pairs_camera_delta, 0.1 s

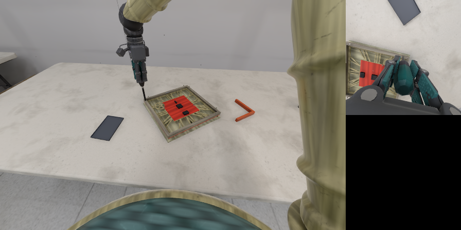R -158 -187 624, -3 73 68, -45 -62 64, 27. Base. Head 6 44. Camera 1259, 0 -71 -70

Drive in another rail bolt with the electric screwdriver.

position x=+0 y=+3 z=+3 rotation rx=-0.3 ry=-0.1 rz=+0.1 grip=-26 | base forward=+0 left=+0 turn_left=+0.0
